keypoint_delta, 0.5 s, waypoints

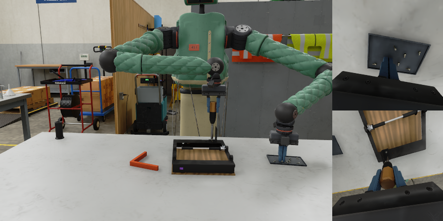R 226 274 1273, 0 100 0, -99 0 10, 31. L 509 460 1113, 0 100 0, 97 0 -24, 2. Camera 475, 0 21 98, 100 0 0

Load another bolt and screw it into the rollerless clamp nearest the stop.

R502444497490500498512500505 L504466497476500516484497503
